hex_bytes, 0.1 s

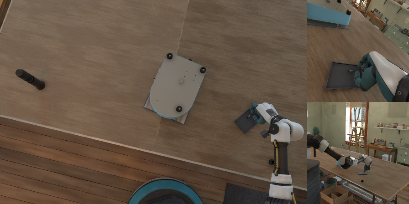R 478 1240 181, -18 98 0, -28 -5 96, 4, tips 18 33 106, 18 61 108, 7 43 75, -10 40 66, -21 39 59. Base. Camera 1259, 0 98 19, 100 0 0

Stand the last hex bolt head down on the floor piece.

80E7F780F800800800F5E800800800800800800800800800800800800800800800800800800
